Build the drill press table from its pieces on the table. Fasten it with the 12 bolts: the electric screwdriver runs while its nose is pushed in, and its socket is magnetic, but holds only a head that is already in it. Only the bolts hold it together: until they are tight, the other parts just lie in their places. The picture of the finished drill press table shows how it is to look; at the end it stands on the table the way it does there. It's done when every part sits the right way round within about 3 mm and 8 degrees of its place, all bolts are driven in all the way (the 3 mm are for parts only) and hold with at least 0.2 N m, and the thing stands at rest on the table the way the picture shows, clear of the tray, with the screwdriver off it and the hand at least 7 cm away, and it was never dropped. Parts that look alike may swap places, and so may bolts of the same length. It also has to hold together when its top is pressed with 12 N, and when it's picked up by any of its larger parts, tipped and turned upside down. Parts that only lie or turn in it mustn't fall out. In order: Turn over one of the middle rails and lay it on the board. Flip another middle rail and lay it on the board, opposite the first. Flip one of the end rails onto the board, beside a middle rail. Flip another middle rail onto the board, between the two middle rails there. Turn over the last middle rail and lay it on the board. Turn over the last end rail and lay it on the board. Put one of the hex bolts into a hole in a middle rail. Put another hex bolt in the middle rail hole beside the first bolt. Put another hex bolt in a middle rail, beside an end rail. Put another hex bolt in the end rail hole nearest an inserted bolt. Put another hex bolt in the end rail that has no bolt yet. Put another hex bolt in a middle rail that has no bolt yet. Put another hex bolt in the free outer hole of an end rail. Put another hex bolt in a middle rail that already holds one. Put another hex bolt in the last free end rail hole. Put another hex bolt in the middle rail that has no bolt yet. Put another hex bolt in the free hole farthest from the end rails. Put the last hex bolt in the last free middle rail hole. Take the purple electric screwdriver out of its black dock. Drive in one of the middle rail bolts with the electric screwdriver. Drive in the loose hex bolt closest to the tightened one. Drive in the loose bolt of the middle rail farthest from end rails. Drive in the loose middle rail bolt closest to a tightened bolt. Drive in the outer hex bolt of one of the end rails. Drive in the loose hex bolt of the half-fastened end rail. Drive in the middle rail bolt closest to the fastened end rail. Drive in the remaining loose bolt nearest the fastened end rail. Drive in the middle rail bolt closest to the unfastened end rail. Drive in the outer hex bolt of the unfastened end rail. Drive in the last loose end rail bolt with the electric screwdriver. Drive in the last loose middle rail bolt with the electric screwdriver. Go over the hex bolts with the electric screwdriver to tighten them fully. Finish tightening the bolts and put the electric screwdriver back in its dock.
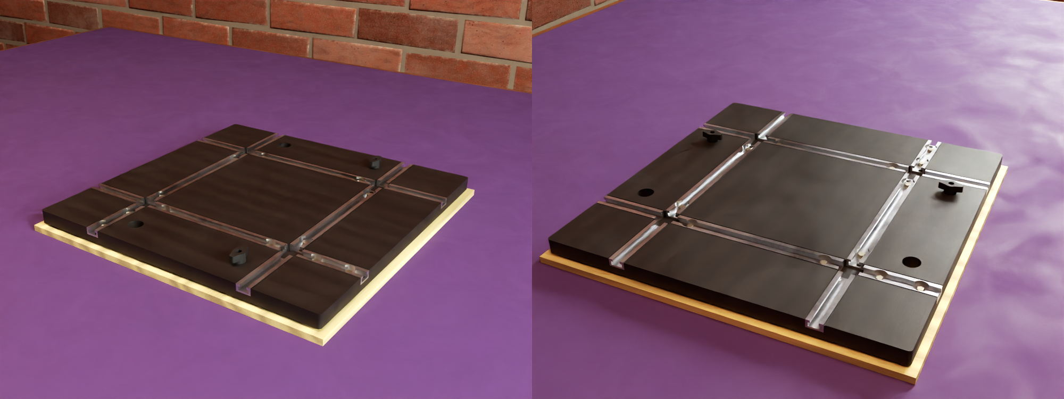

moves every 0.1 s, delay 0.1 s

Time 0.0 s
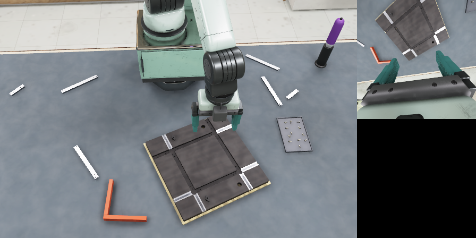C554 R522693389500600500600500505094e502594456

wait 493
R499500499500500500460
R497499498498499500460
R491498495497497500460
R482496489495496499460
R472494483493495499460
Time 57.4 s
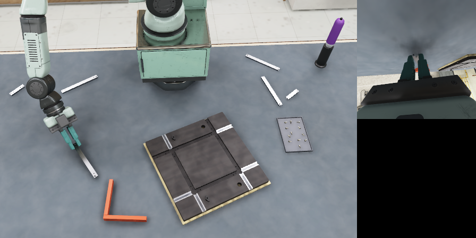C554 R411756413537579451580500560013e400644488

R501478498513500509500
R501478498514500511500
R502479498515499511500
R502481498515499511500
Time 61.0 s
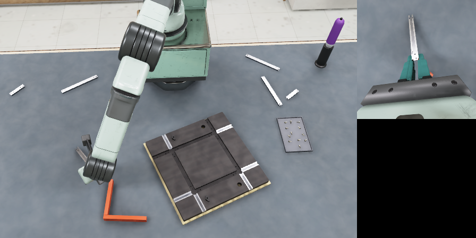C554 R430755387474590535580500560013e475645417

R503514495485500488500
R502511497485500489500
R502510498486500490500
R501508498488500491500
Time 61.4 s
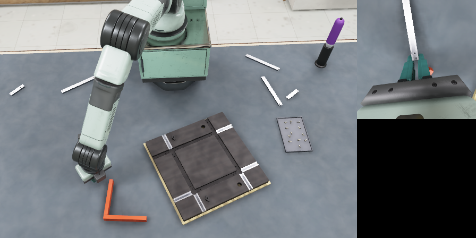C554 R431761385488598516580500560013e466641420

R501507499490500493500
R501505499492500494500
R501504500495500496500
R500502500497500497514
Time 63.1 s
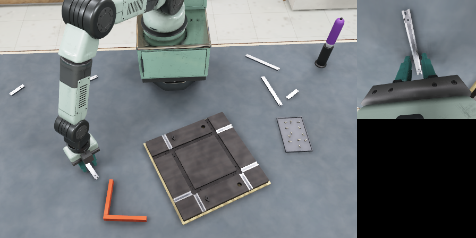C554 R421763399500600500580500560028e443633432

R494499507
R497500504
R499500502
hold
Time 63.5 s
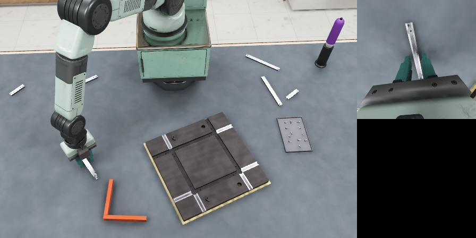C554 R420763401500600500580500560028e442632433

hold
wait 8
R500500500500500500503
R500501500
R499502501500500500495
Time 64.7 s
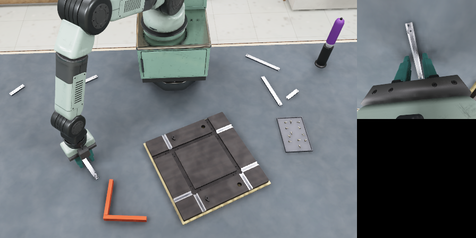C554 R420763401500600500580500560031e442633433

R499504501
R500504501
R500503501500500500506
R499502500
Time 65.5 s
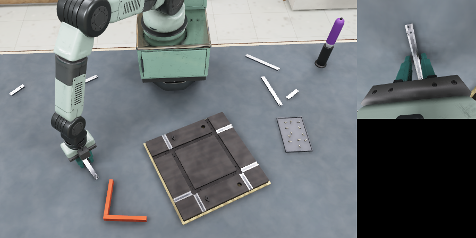C554 R419764401500600500580500560022e441634433

hold
R500500500
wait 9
R500499500
R500495500
R501490500
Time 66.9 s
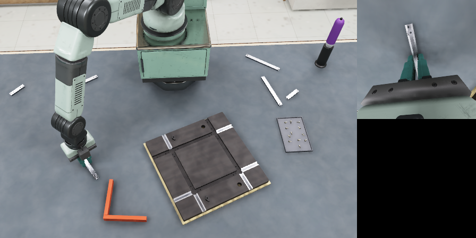C554 R419764401500600500580500560013e441633433

R507483500
R515478499500501501500
R530480496499503502500
R543485494499504501500
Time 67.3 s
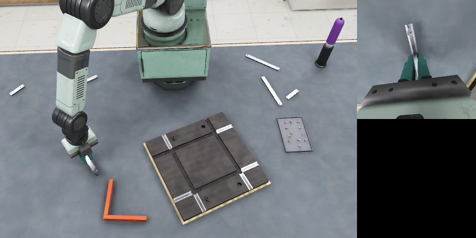C554 R423757401499600500580501560013e445627434

R548489493499504501500
R548492494499503501500
R548494495500503501500
R550494494500503501500
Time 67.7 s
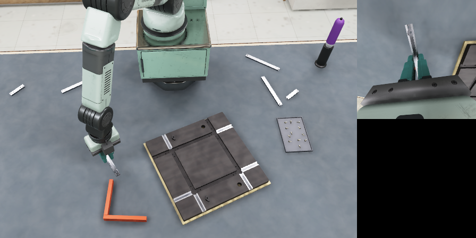C554 R445752398497600498584504555013e465619431

R549495494499503501500
R550497494499503501500
R551498494500503501500
R551498494499503501500
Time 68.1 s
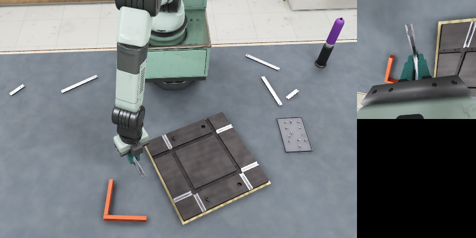C554 R467750395495600497586506550013e484617430

R551500494499503502500
R549503494499503502500e549506502
R547505493499503501500
R543506493499503501500
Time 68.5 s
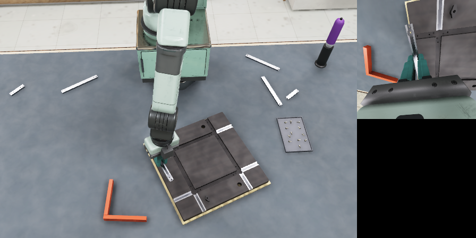C554 R487750393493600496588508547013e499618430

R530510496500503501500
R518514499500502501500
R509513500
R503509500
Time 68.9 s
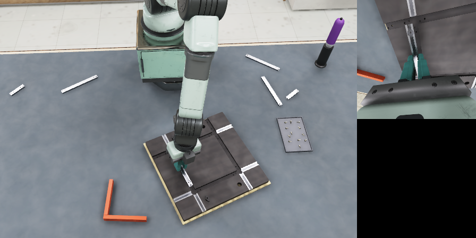C554 R501755391490599496590510543013e513625430

R500505500
hold
hold
hold
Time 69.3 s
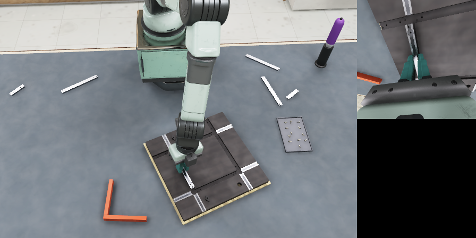C554 R501757391491599496590510543013e513626429

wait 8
R500502500
R501503499
R501503499
R500503500
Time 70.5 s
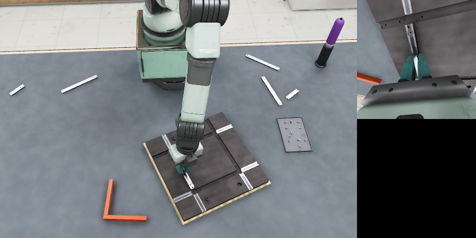C554 R501758391491599496590510543013e513626429

R500502500
R500501500
hold
R501501500
R501501500500501499500
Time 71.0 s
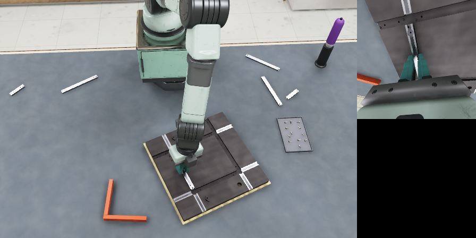C554 R502759391491599496590510543013e513627428

R501501500501501498500
R501501500502500496500
R501501500503499494500
R500501500503500494500
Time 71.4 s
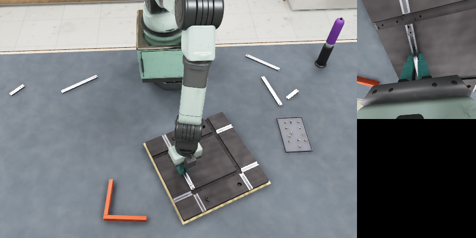C554 R502759391496600499590504543013e507627427

R500501500502500496500
hold
hold
hold
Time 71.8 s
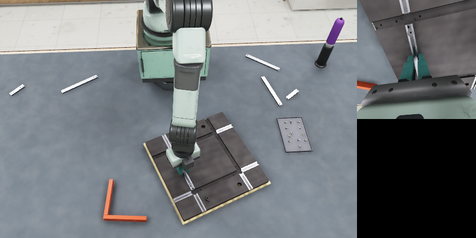C554 R502760391500600500590500543013e504627426

hold
R500500500500500500514
R500500500500500500506
hold
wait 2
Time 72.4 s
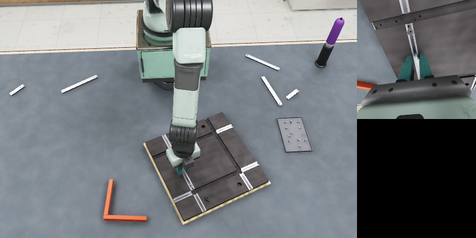C554 R502760391500600500590500543019e504627426

R500498500
R500496500500500500489
R500496500
hold
hold
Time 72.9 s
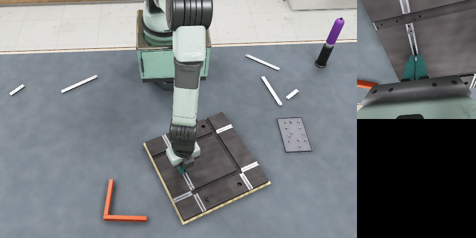C554 R502758391500600500590500543005e504626426

hold
R500502500
R500504500
R500505500
R500504500
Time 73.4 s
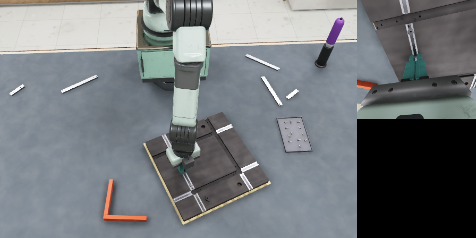C554 R502759391500600500590500543005e504627426

R500502500
hold
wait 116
R500498500
R500493500500500500521
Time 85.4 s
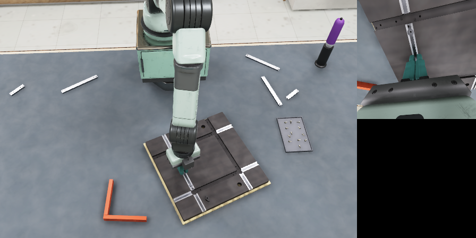C554 R502760391500600500590500543005e504627426

R507486501503500501500
R516481504506501503500
R529484508509501504500
R541489512511501505500
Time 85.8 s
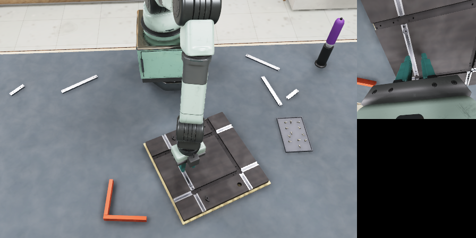C554 R509753393496600508591500542026e512624430

R548493516512502506500
R552495519512502505500
R549497520511501505500e535514511
R548499521510501504500
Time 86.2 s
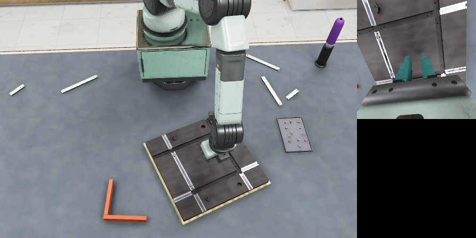C554 R528750399490597524592500540026e525628433

R548499524510501504500
R547499526510501504500
R547499528510501504500
R545499530510502504500
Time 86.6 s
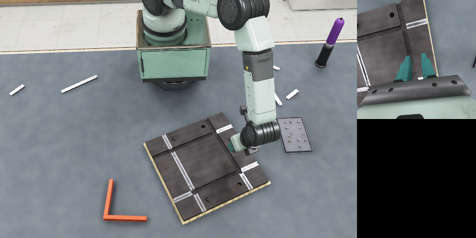C554 R551750412483590540592500538026e541636439

R543499533510502504500
R542499535510501503500e521517512
R540499537510501503500
R536500537510501504500
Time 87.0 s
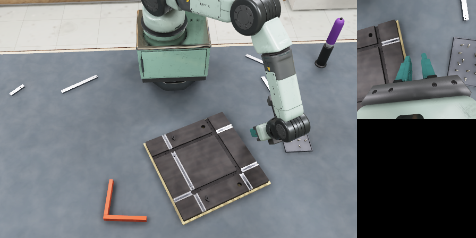C554 R570749427479582553593500536026e550644444

R535501541510501504500
R532501543510502503500
R531503544511502503500
R529506544512502504500
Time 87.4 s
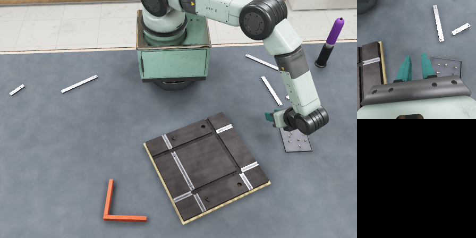C554 R584750445476572565594500535026e556652449

R525507542512501504500
R522507540511501504500
R517510533511502503500
R511512524509502503500
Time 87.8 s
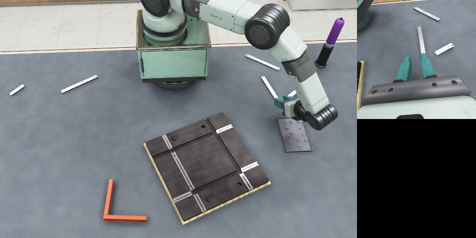C554 R594753462473558577594500533026e561664452

R506512514506501502500
R502511505
R501507500
hold
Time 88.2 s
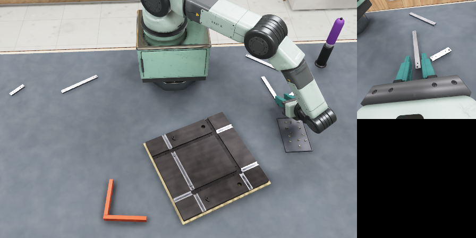C554 R596758466472553580595501532026e562671453

R500501500
hold
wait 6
R499502500
R499504500
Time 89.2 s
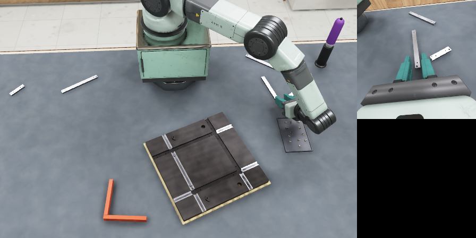C554 R596758466473553580595500532026e562672453

R499506500
R500507500
R500507500
R500505500
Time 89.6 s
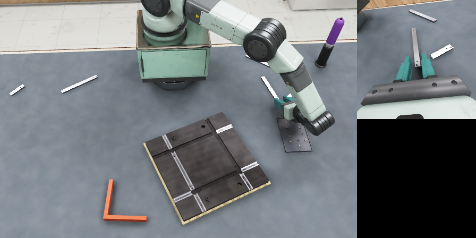C554 R595761466473553580595500532026e562675453

R499503500
hold
hold
R500500500500500500497
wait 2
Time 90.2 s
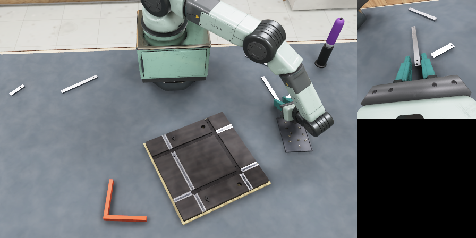C554 R595762466473553580595500532026e561675453

hold
R500500500500500500497
hold
R500500500500500500497
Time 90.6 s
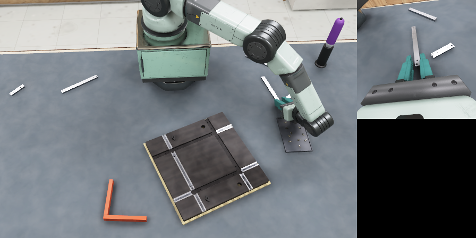C554 R595762466473553580595500532020e561675453

hold
R500500500500500500497
hold
R500500500500500500497
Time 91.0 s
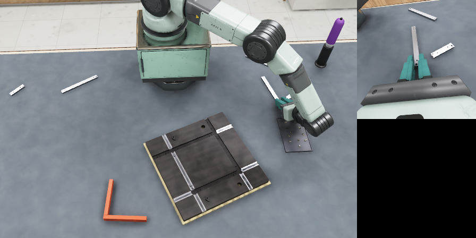C554 R595762466473553580595500532014e561675453

hold
R500500500500500500497
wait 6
Re495501494
Re490502486
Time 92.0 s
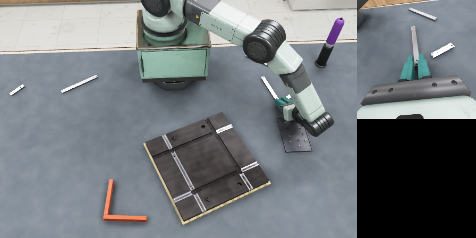C554 R595762466473553580595500532013e561675452

R500500500e487504484
Re487505485
Re487506485
Re487508486
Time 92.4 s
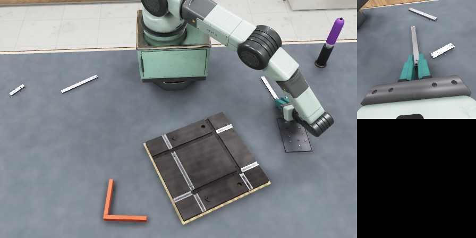C554 R595762466472553580595500532013e555677445

Re487509487
Re486510487
Re486512488
Re487513490
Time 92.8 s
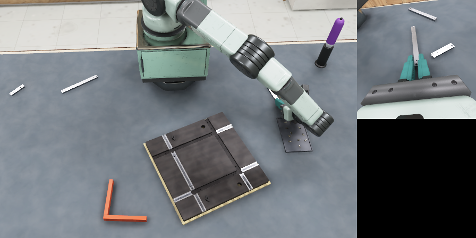C554 R595762466472553580595500532013e551680440

Re488513491
R500498501
R500495501498500499500
R500489501495500498500
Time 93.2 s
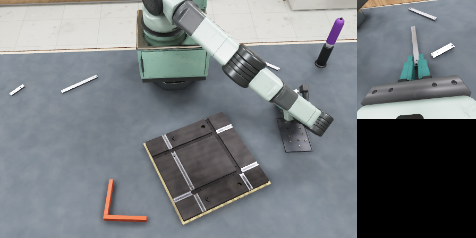C554 R595762466473554580595500532013e546683436

R500484500493500497500
R500480501490500497500e491463490
R499477501487501496500
R500477501485500495500
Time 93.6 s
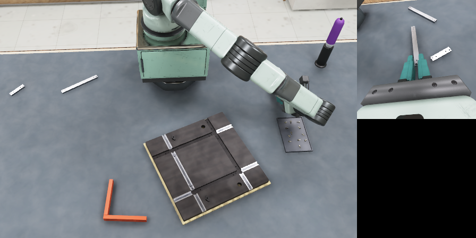C554 R595754467475565572595500532013e542666432

R500479501484500494500
R500480502484500494500
R499480502484500495500
R499481504483500495500
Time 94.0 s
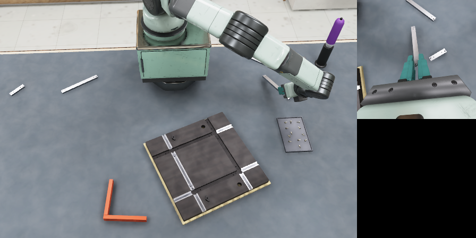C554 R595745467482583553595500532013e540644435

R499482504483500494500
R499482503483500494500
R499482503482500494500
R498484502482500495500
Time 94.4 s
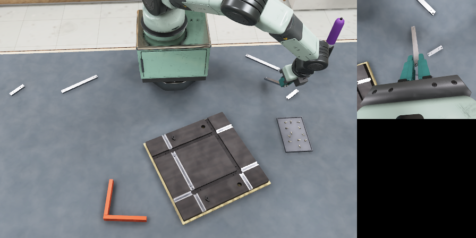C554 R594737469490595530595500532013e540624446

R499485502483500495500
R500487502483500494500
R499489501482500494500e504472540
R499491502482500494500
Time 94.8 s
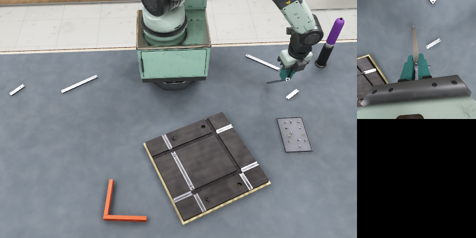C554 R594731470499600503595500532013e541610463

R499492503483500495500
R499493503483500495500
R499494503482500494500
R499496502482500494500
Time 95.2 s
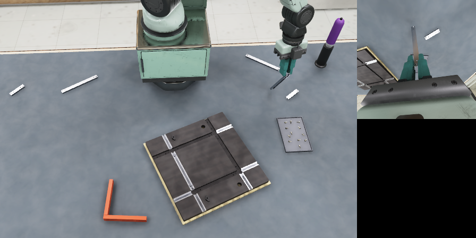C554 R593728471507597477595500532013e544602485

R499497502482500494500
R499500503482500494500
R500503503482500494500e513510543
R500507502482501494500e516517542
